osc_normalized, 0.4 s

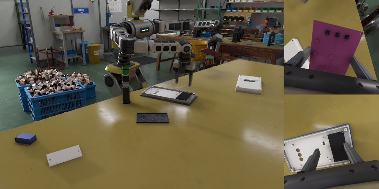R 497 -212 92, -6 18 -98, 100 5 -5, 67. L 501 282 184, 2 -48 -88, -72 60 -35, 107. Base. Camera 955 -1370 490, -50 79 -36, 85 53 0

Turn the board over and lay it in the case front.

[-0.230, 0.215, 0.378, 0.650, 0.212, -0.128, -0.06, -0.253, -0.436, 0.266, -0.543, -0.005, -0.098, -0.22, 0.000, 0.000, 0.000]
